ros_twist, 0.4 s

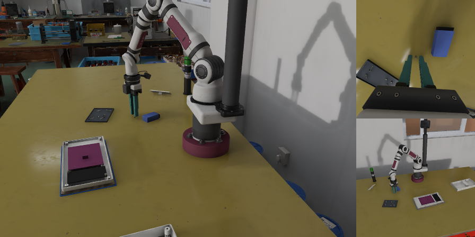R 229 -316 785, 0 0 -100, -44 90 0, 18. Camera 314 918 1303, -20 -89 -41, -97 22 0

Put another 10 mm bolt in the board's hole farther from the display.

twist: {linear: {x: 0.000, y: -0.001, z: -0.003}, angular: {x: 0.00, y: 0.00, z: 0.00}}
gripper: {position: 0.013}
